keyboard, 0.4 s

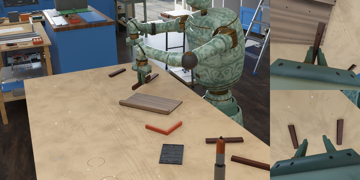R -36 694 2349, 1 100 -1, 90 -1 -44, 51. L -5 739 1938, -6 98 17, -78 -15 60, 15. Base. Camera 1598, -2 38 93, 100 6 0

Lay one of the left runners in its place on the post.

R> a2 f2 w4 L> a9 f48 s43 k8 q5 l3 x8
